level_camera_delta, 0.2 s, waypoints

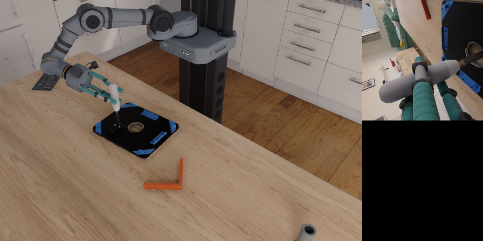R -250 718 1006, 89 29 -36, -42 83 -36, 45. Base. Camera 1651, 0 64 77, 100 0 0

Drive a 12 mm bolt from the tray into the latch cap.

R500502500500500500486 B500500500
